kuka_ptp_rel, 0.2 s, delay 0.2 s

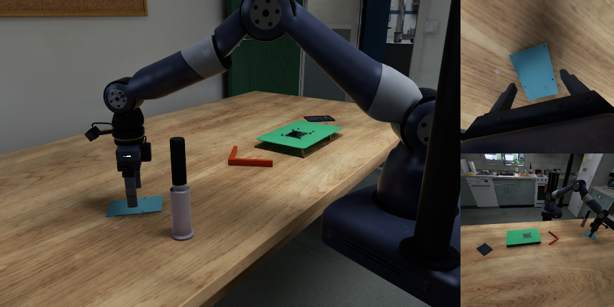R joints -46 62 51 0 67 -17, 478 439 41, 0 0 -100, 89 -45 0, 92. Torso joints 430. Base. Camera -328 726 417, 78 -54 -33, -57 -82 -1

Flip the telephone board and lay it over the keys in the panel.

PTP_REL {A1 0.04, A2 0.65, A3 0.03, A4 0.00, A5 -0.69, A6 -0.04}
